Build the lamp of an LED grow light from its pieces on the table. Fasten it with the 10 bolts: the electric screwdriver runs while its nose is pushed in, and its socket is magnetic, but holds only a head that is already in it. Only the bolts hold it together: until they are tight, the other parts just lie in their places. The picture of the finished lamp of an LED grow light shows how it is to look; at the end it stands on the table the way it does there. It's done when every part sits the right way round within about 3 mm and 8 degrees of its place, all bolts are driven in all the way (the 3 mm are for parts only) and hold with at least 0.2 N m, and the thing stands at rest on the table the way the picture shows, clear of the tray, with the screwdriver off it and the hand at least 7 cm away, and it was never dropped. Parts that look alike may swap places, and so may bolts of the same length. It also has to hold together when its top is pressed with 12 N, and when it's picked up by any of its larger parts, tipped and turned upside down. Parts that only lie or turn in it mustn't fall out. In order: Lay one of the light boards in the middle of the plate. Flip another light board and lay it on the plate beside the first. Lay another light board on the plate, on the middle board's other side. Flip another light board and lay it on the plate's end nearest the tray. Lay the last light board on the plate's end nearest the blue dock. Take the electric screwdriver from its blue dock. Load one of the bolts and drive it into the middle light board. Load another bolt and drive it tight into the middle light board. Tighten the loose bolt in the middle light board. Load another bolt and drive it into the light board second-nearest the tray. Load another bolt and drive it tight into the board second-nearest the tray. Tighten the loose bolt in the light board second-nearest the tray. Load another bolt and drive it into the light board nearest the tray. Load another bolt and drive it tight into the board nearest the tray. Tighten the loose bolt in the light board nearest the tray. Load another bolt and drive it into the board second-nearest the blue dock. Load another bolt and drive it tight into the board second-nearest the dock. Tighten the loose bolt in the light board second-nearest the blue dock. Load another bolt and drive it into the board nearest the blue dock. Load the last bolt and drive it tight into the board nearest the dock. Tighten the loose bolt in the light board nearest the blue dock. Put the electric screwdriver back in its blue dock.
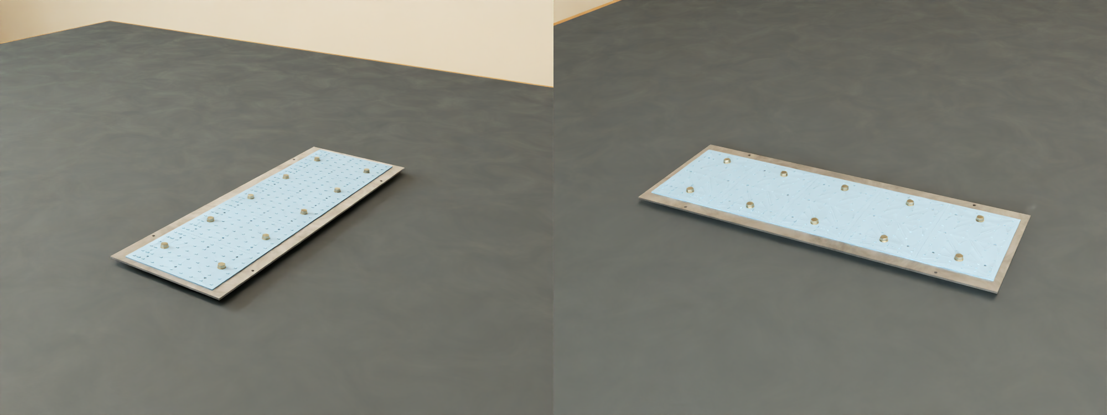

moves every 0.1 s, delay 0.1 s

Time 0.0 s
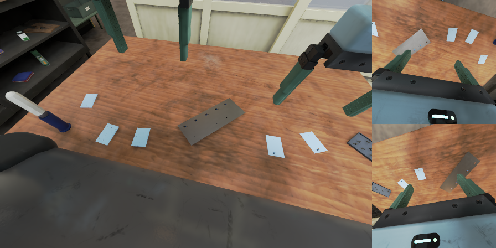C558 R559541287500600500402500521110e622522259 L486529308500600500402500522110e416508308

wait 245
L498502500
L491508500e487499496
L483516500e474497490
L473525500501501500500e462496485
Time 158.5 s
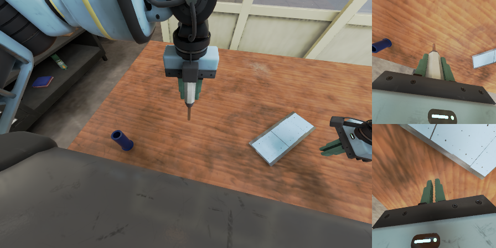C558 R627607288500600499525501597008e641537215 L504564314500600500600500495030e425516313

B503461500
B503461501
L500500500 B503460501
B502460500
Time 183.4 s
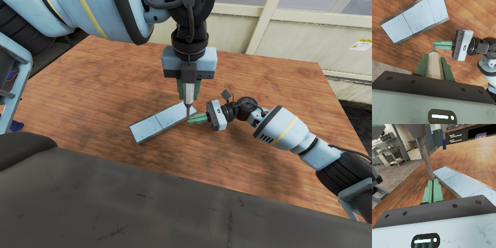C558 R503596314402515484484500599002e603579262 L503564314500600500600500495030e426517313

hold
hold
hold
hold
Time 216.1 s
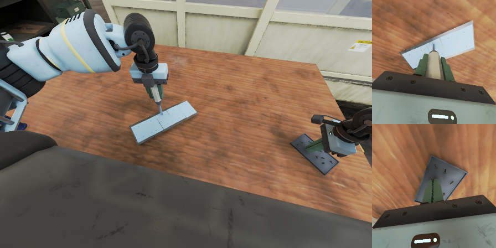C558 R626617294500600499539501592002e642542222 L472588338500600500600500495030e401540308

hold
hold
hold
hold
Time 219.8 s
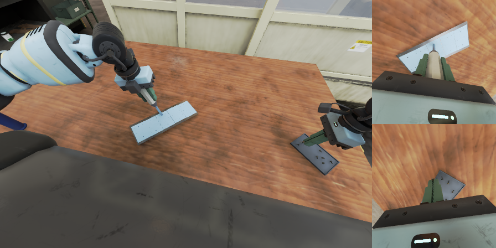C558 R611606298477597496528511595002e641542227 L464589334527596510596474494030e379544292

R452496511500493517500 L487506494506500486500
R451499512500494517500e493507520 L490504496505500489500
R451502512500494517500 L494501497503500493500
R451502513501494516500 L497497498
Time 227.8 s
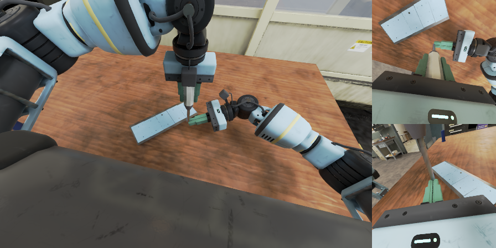C558 R504599315404525485484500599000e604577263 L503567315499600500600501495030e428528315

hold
hold
hold
hold
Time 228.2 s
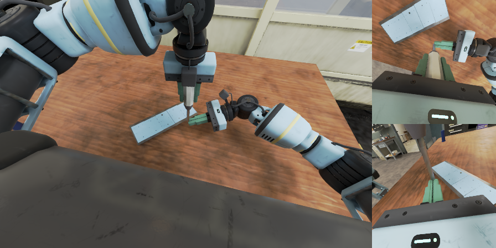C558 R504599315404525485484500599000e604577263 L503567315499600500600501495029e428528315

hold
hold
hold
hold
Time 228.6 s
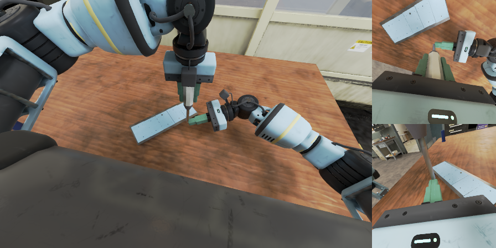C558 R504599314404525485484500599000e604577263 L503567315499600500600501495030e428528315

hold
hold
hold
hold
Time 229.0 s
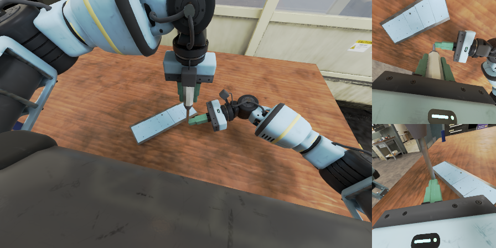C558 R504599314404525485484500599000e604577263 L503567315499600500600501495030e428528315

hold
hold
hold
hold
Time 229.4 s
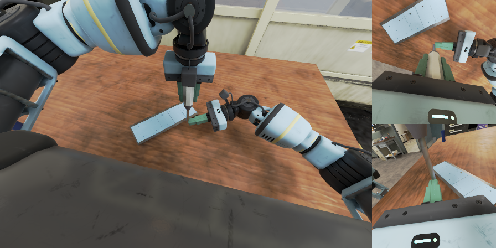C558 R504599314404525484484500599000e604577263 L503567315499600500600501495030e428528315

hold
hold
hold
hold
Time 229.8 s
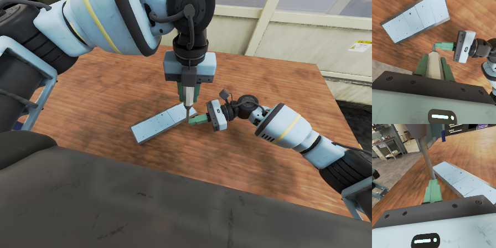C558 R504599314404525484484500599000e604577263 L503567315499600500600501495030e428528315

hold
hold
R499499500500500501515
hold
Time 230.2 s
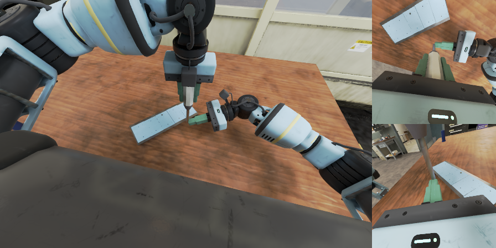C558 R504599314404525485484500599000e604577263 L503567315499600500600501495030e428528315

R499498500
hold
R503503500 L500498500
R511507501 L500493500
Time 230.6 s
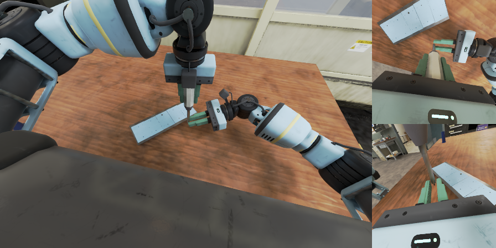C558 R504599314404524484484500599015e604577263 L503568315500600500600500495030e428529315

R519510501496501498500 L498490501e498489499
R527511502486504493500e514491495 L493489503e492483497
R531510501478507489500 L487492506e486486496
R534506501474509487500e519476496 L482498509
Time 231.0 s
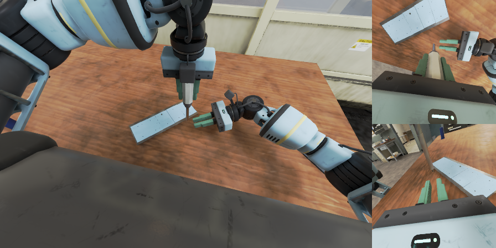C558 R511602315405527484487510599015e607575261 L502564315499600500600500495030e426524314

R534508499471511486500 L477510510e478505497
R535505498471512486500 L475514510
R535499499473513486500 L476512510
R535502497473514485500 L476518508
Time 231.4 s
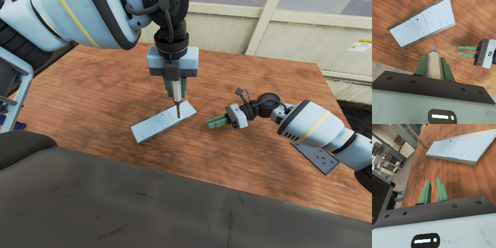C558 R528604315410541486511553584015e618563259 L492568320500600500600500495030e414526312

R535501498473515486500 L478519508
R535500498473516486500 L481519507
R535500498474517486494 L485517506
R535500498475518486500e511475493 L490515504
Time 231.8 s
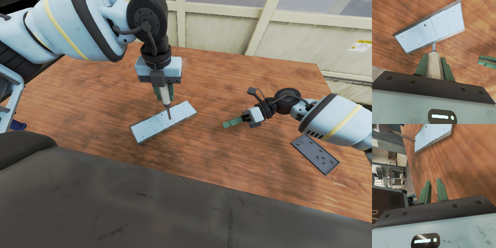C558 R541604314416553487538574555015e623556256 L483575323500600500600500495030e408530310

R534500498476519486500 L494512501
R535499497477520486500 L498510500
R534499496477521487500 L500507500
R535498496478523487500 L500504500
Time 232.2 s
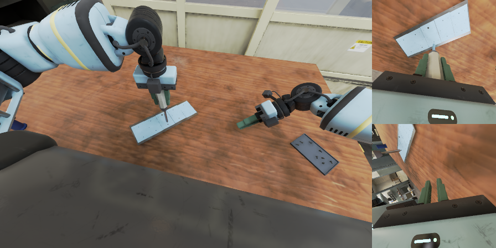C558 R558605313426567488566574506009e629544252 L480582324500600500600500495030e405534309

R536498495479523487500
R535498495480524487500 L500500500
R535498496480525487500e505480492
R535497497481526487500
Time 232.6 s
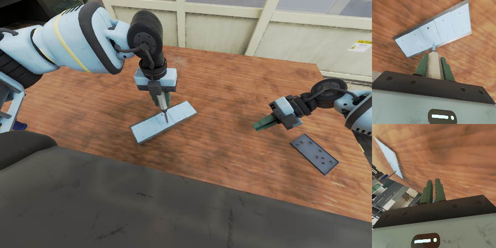C558 R571604312435576490573558465008e632539248 L480583324500600500600500495030e405534309

R535497498482526487500
R534499497483527487500
R535498497485528487500
R534498496486529488500
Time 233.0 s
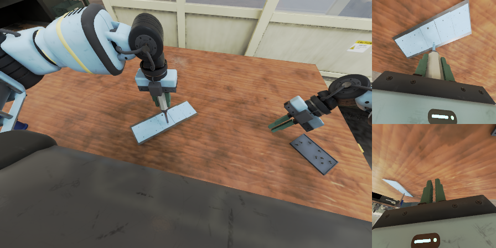C558 R589604311449586492556526422008e634531243 L480584324500600500600500495030e405535309

R534499495486530488500
R533499495487530488500
R532500496488530488500
R532500496490531488500e503496491
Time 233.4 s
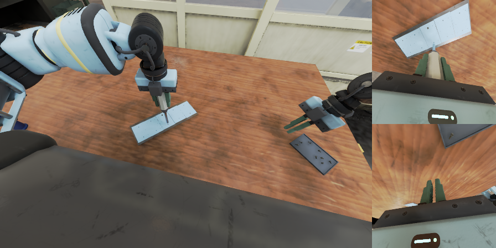C558 R603603309462592495518501402008e636527240 L480584324500600500600500495030e405535309

R532501496491532488500e505502489 Le500500500
R532502495492532488500
R532502497494533488500
R530507496495534488500e504505492
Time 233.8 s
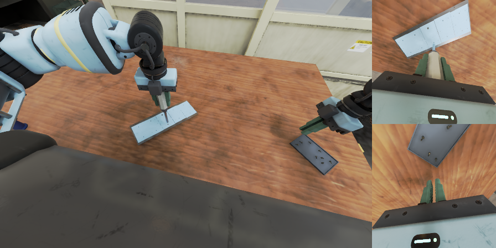C558 R616603308475597497475491404008e637527236 L481584325500600500600500495030e405535309

R528506497496534489500
R526511496497534490500
R522513498499532490500
R514517499500525492500
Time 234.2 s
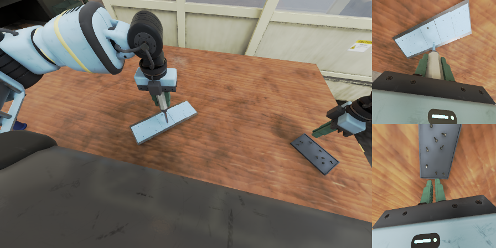C558 R628606306491600499430493429008e638527233 L480583324500600500600500495030e405535309

R506518499500517494500e500510501
R502516500500508497500 Le500498500
R500511500e500507502
R500504501
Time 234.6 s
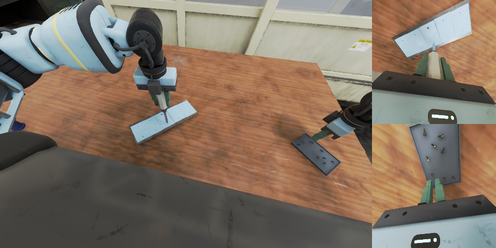C558 R632613305500600500413500451008e638530234 L480582324500600500600500495030e405534309

hold
hold
hold
hold
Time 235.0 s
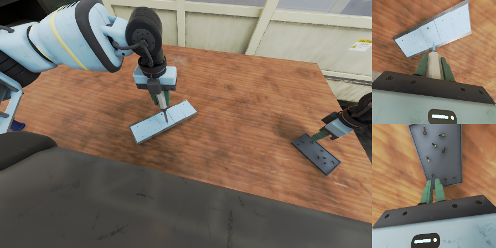C558 R632613305500600500413500451008e638530234 L480582324500600500600500495030e405533309

hold
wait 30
R500502500500501500500
R500508501500504500500
R501512501500506500500
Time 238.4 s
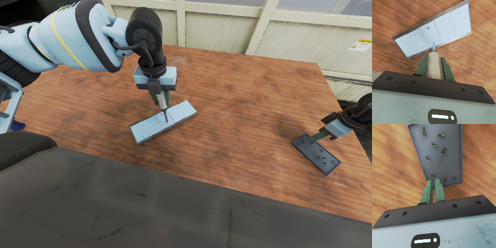C558 R632614305500600500412500452008e638530234 L480582324500600500600500495030e405533309

R501511501
R500507500
R499505500
hold
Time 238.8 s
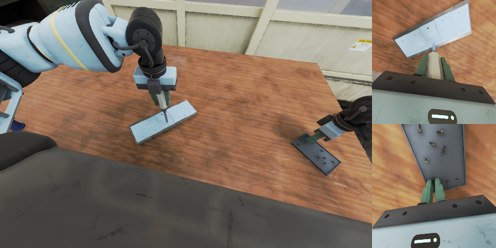C558 R632618305500600500410500456008e638532235 L480582324500600500600500495030e405533309

R500501500
hold
hold
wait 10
R500501500500500500492
